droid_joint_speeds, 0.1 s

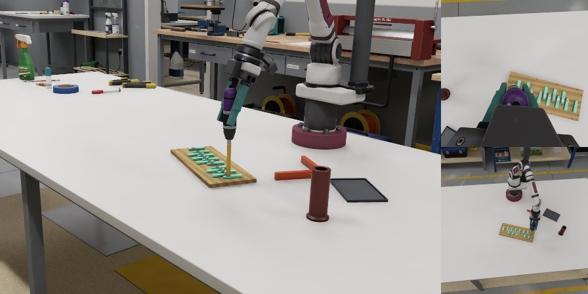R joints -16 31 95 -27 42 27, 494 104 924, 35 -7 -93, -17 -99 1, 33. Camera 1346 1030 1213, -64 -71 -27, -75 66 2

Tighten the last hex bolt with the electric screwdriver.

[-0.20, 0.14, -0.25, -0.43, 0.35, 0.24, 0.67]
